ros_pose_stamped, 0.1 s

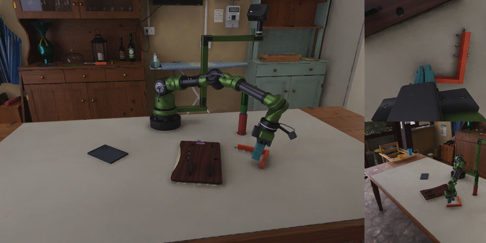R 463 314 36, -9 -23 -97, -91 41 -1, 6. Camera 1257 -93 507, -92 14 -36, 15 99 0
pose: {position: {x: 0.4633, y: 0.3142, z: 0.0359}, orientation: {x: 0.540, y: -0.832, z: 0.070, w: 0.102}}
gripper: {position: 0.0064}

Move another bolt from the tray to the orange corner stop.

pose: {position: {x: 0.4639, y: 0.3146, z: 0.0339}, orientation: {x: 0.540, y: -0.832, z: 0.070, w: 0.102}}
gripper: {position: 0.0144}
